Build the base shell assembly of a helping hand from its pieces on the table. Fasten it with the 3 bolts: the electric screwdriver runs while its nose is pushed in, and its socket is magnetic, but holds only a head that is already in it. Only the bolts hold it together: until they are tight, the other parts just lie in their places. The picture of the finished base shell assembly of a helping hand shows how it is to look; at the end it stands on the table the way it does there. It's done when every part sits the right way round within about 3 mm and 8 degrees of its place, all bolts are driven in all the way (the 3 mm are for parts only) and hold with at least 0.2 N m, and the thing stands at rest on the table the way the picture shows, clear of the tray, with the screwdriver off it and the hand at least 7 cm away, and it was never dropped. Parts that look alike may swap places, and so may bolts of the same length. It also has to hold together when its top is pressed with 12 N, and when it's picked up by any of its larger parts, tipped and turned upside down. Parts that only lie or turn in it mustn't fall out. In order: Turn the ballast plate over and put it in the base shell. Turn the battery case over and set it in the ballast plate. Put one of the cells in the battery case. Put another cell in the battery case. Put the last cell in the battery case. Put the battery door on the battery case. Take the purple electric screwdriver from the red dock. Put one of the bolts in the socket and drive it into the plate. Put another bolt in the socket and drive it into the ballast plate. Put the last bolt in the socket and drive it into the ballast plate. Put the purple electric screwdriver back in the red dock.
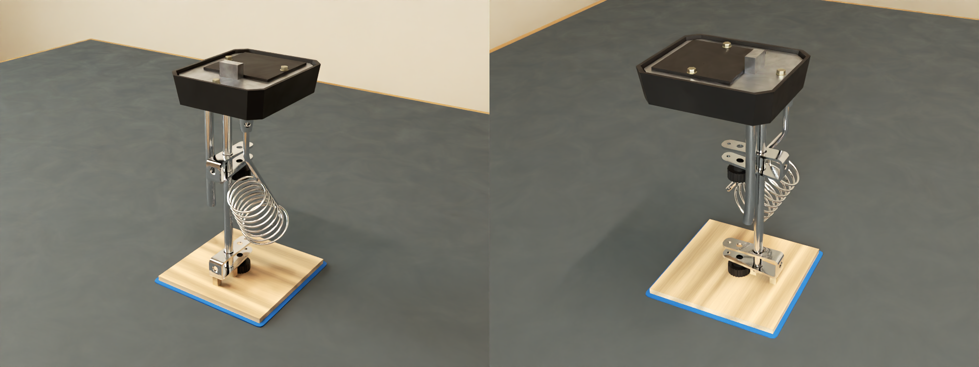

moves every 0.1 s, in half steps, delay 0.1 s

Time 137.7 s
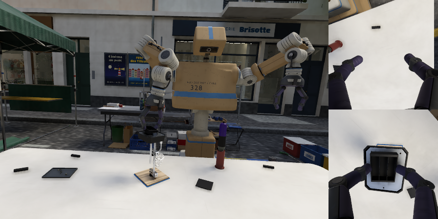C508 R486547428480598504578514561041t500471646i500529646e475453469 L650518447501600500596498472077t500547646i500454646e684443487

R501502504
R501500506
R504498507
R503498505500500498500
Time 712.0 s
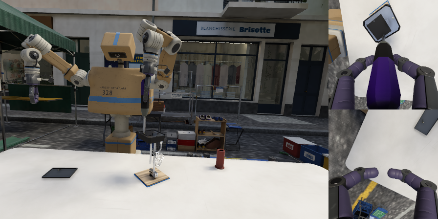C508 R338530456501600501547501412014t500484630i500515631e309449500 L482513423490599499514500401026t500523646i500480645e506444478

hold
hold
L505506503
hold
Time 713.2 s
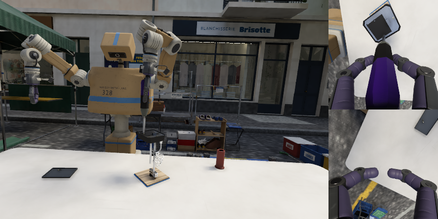C508 R338530456501600501547501412014t500484630i500515631e309449500 L481514423490599498514500401027t500523646i500479645e507445478

L503506503
hold
hold
hold
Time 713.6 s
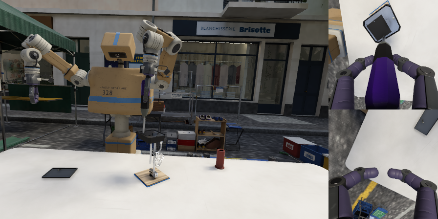C508 R338530455500600501547501412014t500484630i500515631e309449500 L482514423490599498514500401027t500523646i500479645e507445478

hold
hold
hold
L501506506
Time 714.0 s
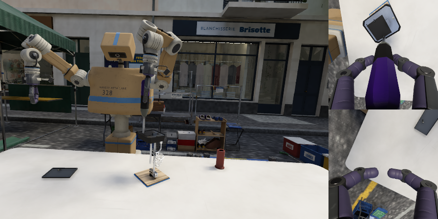C508 R338530455501600501547501412014t500484630i500515631e309449500 L482514423490599498514500401027t500523646i500479645e507445478

hold
hold
hold
hold
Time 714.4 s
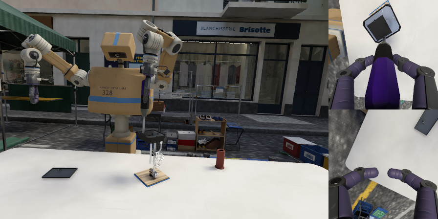C508 R338530456501600501547501412014t500484630i500515631e309449500 L482514423490599498514500401027t500523646i500479645e507445478

L501506504
hold
hold
Lt500475489
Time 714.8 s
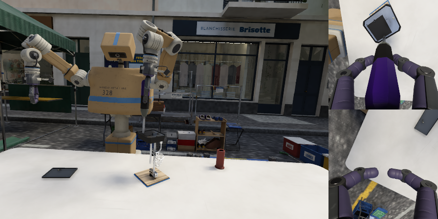C508 R338530456500600501547501412014t500484630i500515631e309449500 L482514423490599498514500401027t500523646i500479645e507445478

hold
hold
Li500536481
hold
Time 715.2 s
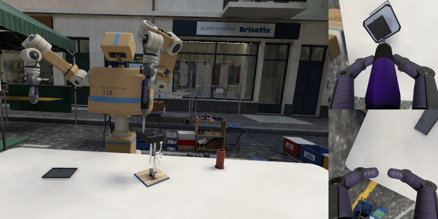C508 R338530456500600501547501412014t500484630i500515631e309449500 L482514423490599499514500401027t500523646i500480645e507445478

hold
hold
Le499534471
hold
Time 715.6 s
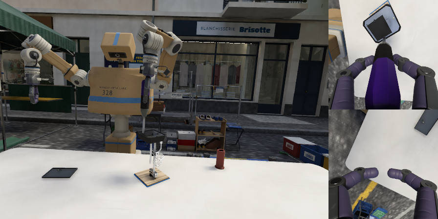C508 R338530456500600501547501412014t500484630i500515631e309449500 L482514423490599499514500401027t500523646i500480645e507445478

Lt500474489i500536482
L501506506
hold
hold
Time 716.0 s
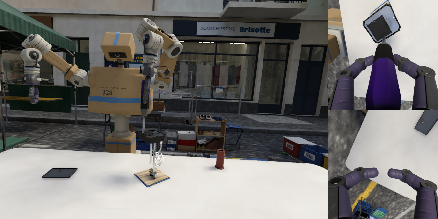C508 R338530455500600501547501412014t500484630i500515631e309449500 L482514423490599499514500401027t500523646i500480645e508449475

hold
hold
hold
hold
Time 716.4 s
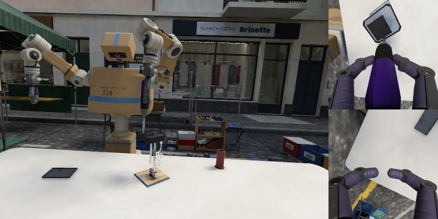C508 R338530455501600501547501412014t500484630i500515631e309449500 L482514423490599499514500401027t500523646i500480645e508449475

hold
hold
hold
hold
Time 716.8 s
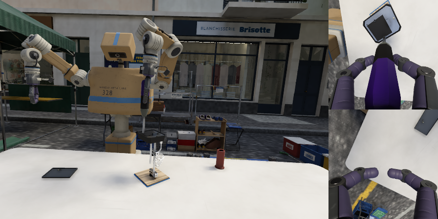C508 R338530456500600501547501412014t500484630i500515631e309449500 L482515424490599499514500401027t500523646i500480645e508449475

hold
hold
hold
hold
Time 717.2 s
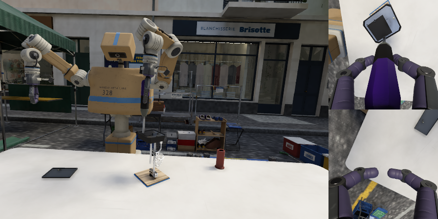C508 R338530456500600501547501412014t500484630i500515631e309449500 L482515424490599499514500401027t500523646i500480645e508449475

hold
L503506503
Li500535482
hold
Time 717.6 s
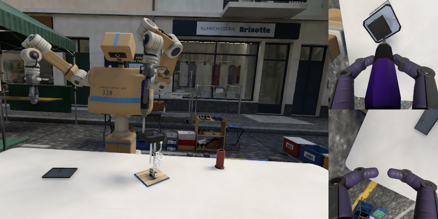C508 R338530456501600501547501412014t500484630i500515631e309449500 L482515423490599499514500401027t500523646i500480645e508449475

hold
hold
hold
hold
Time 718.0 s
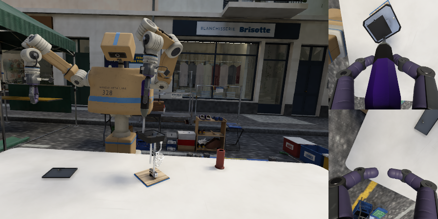C508 R338530456501600501547501412014t500484630i500515631e309449500 L482515423490599499514500401027t500523646i500480645e508449475

L501506504
hold
hold
hold
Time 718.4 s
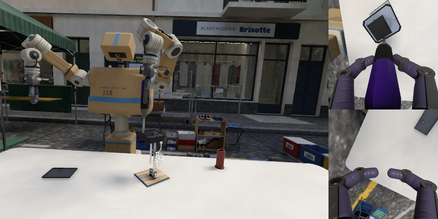C508 R338530456500600501547501412014t500484630i500515631e309449500 L482515423490599499514500401027t500523646i500480645e508449475

hold
hold
Li500535483
hold
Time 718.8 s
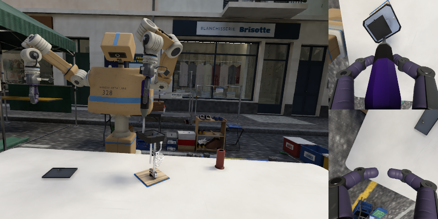C508 R338530456501600501547501412014t500484630i500515631e309449500 L482515423490599499514500401027t500523646i500480645e508449475

hold
hold
hold
hold
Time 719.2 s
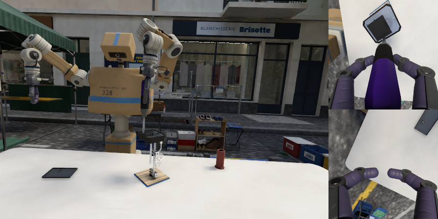C508 R338530456500600501547501412014t500484630i500515631e309449500 L482515423490599499514500401027t500523646i500480645e508449475

hold
hold
hold
hold
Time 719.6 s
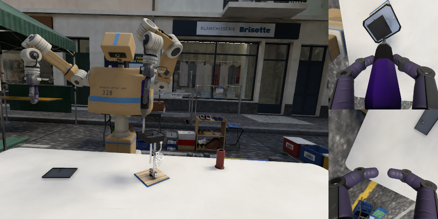C508 R338530456501600501547501412014t500484630i500515631e309449500 L482515423490599499514500401027t500523646i500480645e508449475

L501506504
hold
hold
hold
